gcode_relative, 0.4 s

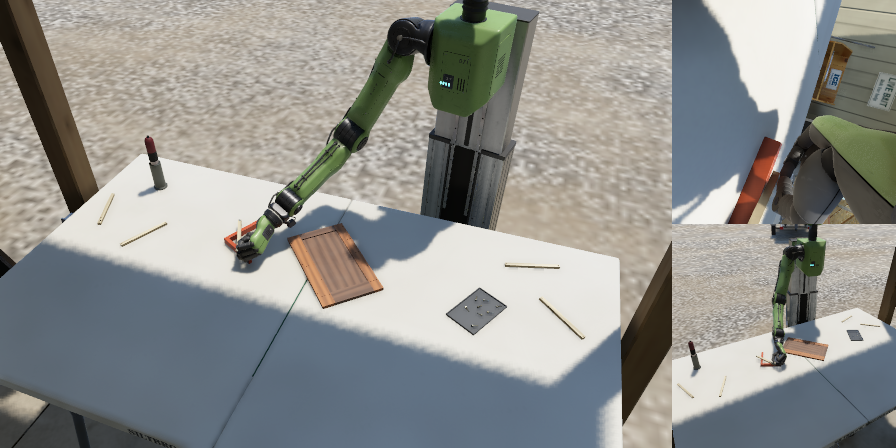R 603 -435 34, 53 -74 -42, 79 61 -8, 0, tips 18 39 106, 20 52 108, 6 43 69, -10 41 60. Base. Camera 1473 496 1197, -64 -42 -65, -54 84 -1

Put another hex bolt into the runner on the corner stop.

G91 G1 X-1.1 Y1.4 Z0.3 A-1.4 B-3.3 C1.8 S0.0
